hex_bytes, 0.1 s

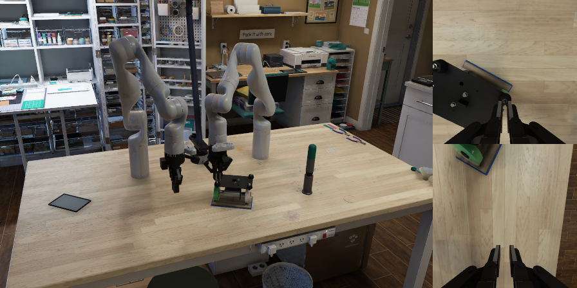R -148 730 1301, 0 100 -1, 36 0 -93, 15. L 13 745 1419, 0 100 -1, -94 0 -35, 7. Camera 891, 0 39 92, 100 -1 0

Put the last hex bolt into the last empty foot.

800800800800800800D30800800813800800800FF6
